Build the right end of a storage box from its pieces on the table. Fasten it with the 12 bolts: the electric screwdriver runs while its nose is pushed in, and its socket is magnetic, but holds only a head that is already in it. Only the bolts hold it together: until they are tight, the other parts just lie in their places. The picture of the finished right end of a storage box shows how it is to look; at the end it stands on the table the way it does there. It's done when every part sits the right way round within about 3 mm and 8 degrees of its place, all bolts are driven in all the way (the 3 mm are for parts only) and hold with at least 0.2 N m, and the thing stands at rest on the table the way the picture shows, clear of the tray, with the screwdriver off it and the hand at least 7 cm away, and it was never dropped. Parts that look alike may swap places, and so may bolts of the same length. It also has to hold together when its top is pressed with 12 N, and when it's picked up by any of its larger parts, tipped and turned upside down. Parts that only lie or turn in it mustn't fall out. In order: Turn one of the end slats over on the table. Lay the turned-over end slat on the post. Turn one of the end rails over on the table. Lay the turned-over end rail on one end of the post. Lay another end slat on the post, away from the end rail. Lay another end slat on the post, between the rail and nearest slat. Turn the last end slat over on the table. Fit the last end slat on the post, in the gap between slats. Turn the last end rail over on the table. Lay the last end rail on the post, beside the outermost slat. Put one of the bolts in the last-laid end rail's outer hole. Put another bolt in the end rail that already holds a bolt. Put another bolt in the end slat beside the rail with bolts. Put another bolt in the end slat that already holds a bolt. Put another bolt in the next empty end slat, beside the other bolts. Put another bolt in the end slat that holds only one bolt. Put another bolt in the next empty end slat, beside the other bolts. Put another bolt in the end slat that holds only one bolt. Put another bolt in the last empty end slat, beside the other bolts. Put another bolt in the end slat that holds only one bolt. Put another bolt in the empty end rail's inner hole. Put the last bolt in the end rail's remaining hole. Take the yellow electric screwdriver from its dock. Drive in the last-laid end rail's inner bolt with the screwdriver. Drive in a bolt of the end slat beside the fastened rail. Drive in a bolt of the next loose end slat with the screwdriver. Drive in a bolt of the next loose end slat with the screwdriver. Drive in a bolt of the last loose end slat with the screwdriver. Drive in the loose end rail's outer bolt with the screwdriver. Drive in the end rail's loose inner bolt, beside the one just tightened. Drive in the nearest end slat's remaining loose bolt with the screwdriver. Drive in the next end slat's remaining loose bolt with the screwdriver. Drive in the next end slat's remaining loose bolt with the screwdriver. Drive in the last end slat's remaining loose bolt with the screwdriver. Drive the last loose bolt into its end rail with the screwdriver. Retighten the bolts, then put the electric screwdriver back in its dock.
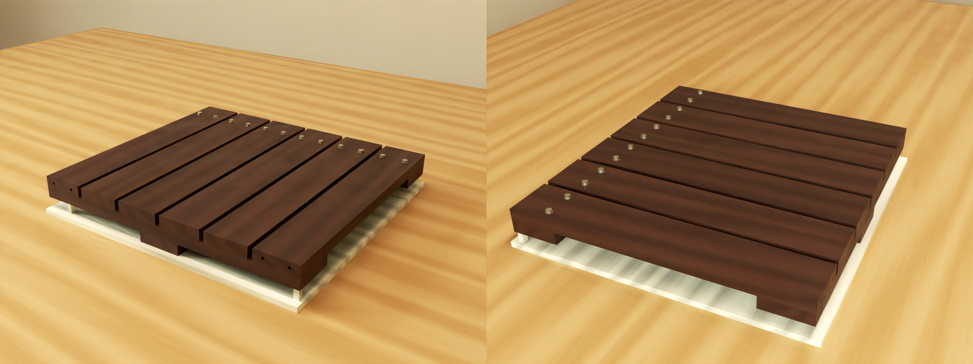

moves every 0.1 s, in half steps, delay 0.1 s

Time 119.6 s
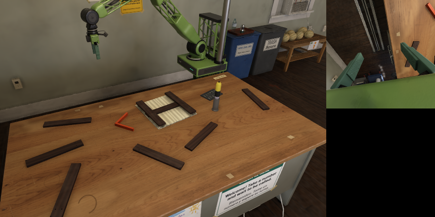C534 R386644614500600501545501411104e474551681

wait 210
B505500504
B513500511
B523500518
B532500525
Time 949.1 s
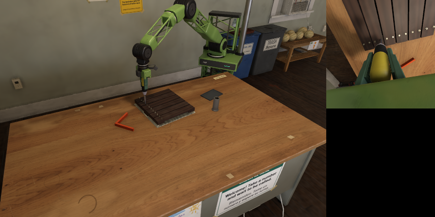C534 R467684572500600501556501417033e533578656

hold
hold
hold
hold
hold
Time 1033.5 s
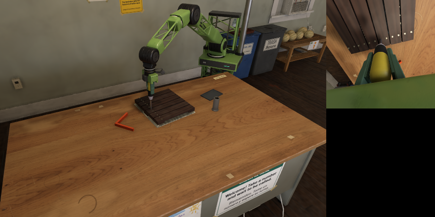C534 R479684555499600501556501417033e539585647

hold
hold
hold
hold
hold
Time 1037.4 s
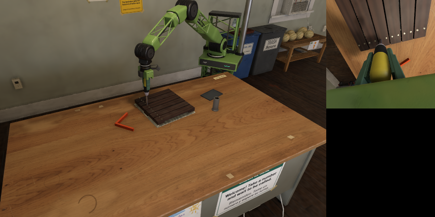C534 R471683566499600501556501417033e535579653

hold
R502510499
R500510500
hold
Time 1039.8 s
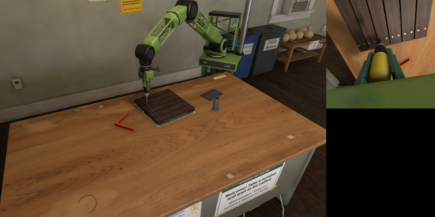C534 R472684566499600501556501417033e535580653

hold
hold
hold
hold
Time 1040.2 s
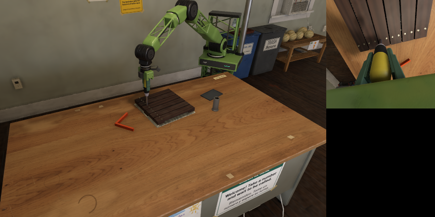C534 R471684566499600501556501417033e535580653

R502512499
hold
hold
hold
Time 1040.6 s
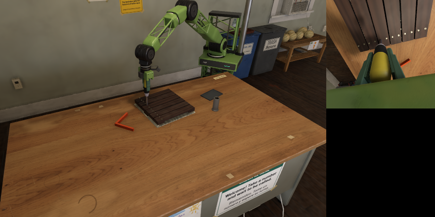C534 R472684566499600501556502417033e535580653

hold
hold
hold
hold
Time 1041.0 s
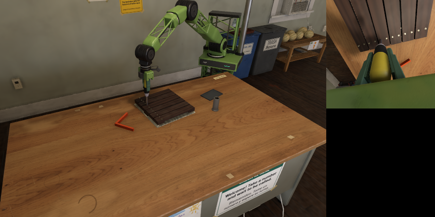C534 R472684566499600501556502417033e535580653

R500512500
hold
R500510500
hold
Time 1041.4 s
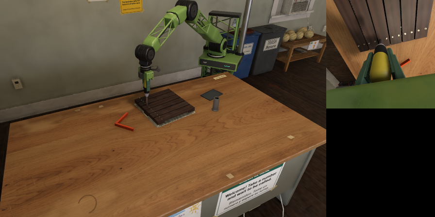C534 R471685566499600501556501417033e535580653

R502510499
hold
hold
R500512500
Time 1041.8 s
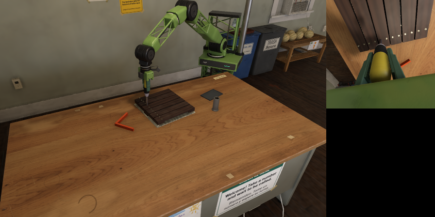C534 R472685566499600501556502417033e535580653

hold
hold
hold
hold
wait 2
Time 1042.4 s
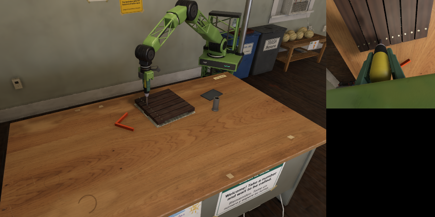C534 R472685566499600501556502417033e535580653

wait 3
R499508498
R499502498
R500496500
R500492500
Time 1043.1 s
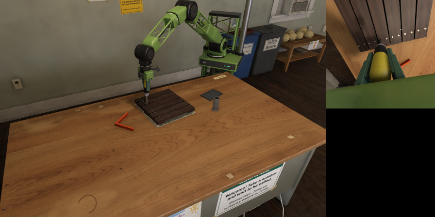C534 R471684566500600502556501417033e535580653

R500494500
hold
hold
hold
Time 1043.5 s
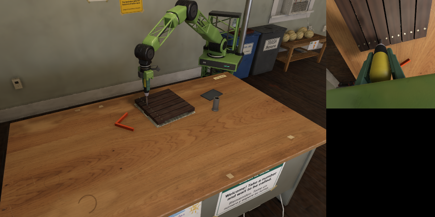C534 R471683566500600501556501417033e535580653

hold
hold
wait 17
R498488501
R495474506
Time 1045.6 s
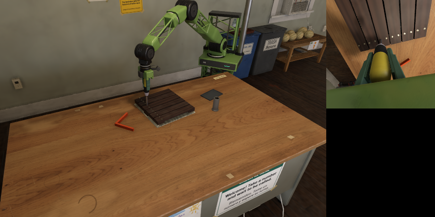C534 R471683566500600501556501417033e535580653

R486474525
R474486546
R469498549
R473506538
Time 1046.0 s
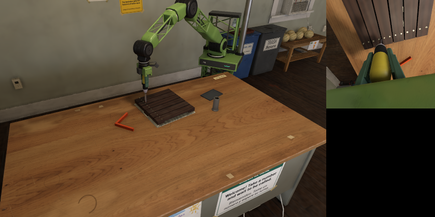C534 R468679572499600501556501417033e534576657

R485510523
R496508508
R501508502
R500508500
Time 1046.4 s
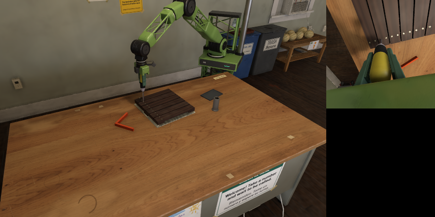C534 R464681577500600501556501417033e532575660

hold
hold
hold
hold
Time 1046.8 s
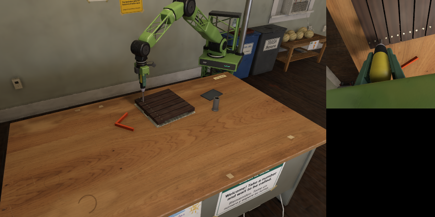C534 R464682577500600501556501417033e532575660

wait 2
R500506500
R500508500
R500508500
R500510500
hold
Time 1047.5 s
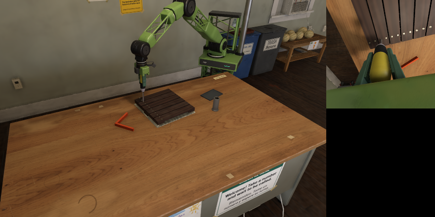C534 R464682577499600501556501417033e532575660

hold
R502508499
hold
R500510500
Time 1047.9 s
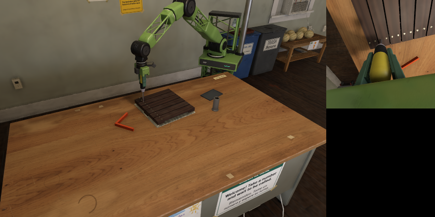C534 R464682577499600501556502417033e532575660

hold
R500510500
hold
R500508497
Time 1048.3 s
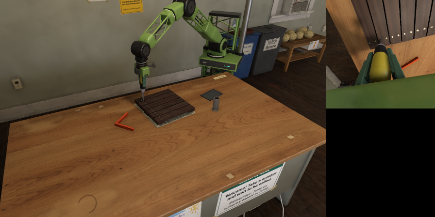C534 R464683577499600501556502417033e532575660

hold
hold
hold
hold
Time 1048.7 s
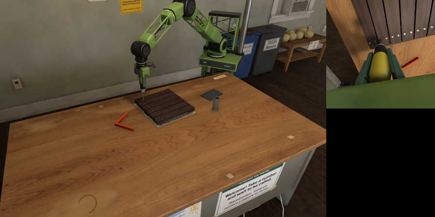C534 R465683577499600502556502417033e531576660

R500510500
R500512500
hold
hold
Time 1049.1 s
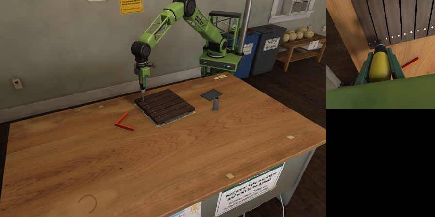C534 R465683577499600502556502417033e531576660

R499510498
R499512498
hold
hold
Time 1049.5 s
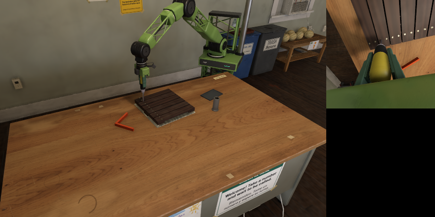C534 R465684577500600502556502417033e531576659

R499512498
hold
hold
hold
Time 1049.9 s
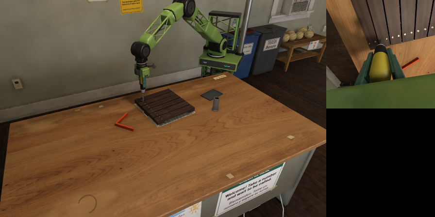C534 R465684577500600502556502417033e531576659

R500512497
hold
R499512498
hold
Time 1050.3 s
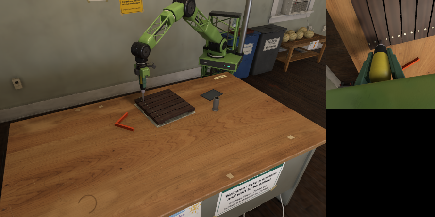C534 R465684577499600502556502417033e531576659

hold
R499512498
hold
hold
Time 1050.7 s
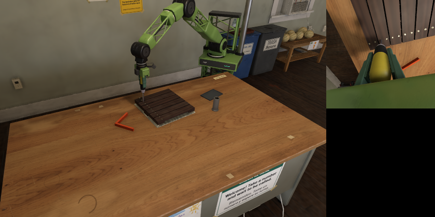C534 R465684577500600502556502417033e531576659

R499512498
hold
hold
R499514498
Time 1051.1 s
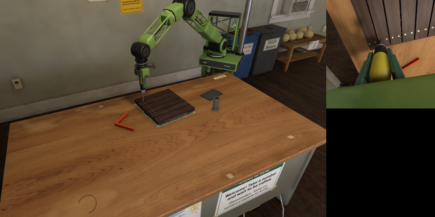C534 R465684577500600502556502417033e531576659

hold
hold
R499512498
hold
